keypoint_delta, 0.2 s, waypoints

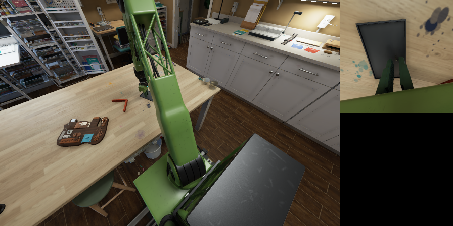R -206 697 755, 0 100 1, -31 1 -95, 14. Base. Camera 710, 0 78 63, 100 0 0

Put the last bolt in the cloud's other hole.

R500492500497500527503500473 B500500500
